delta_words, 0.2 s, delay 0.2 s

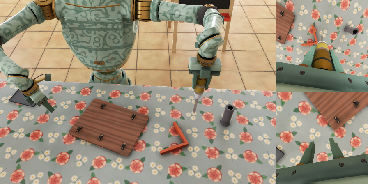R -401 877 785, 32 94 8, 62 -14 -77, 40. L 234 723 753, -1 100 -1, 100 1 -8, 37. Base. Camera 1012, -1 71 71, 100 1 0

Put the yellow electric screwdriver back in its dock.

R left 1 tipaway 0 L right 91 up 10 away 24 tipaway 0 close 10 B500500500
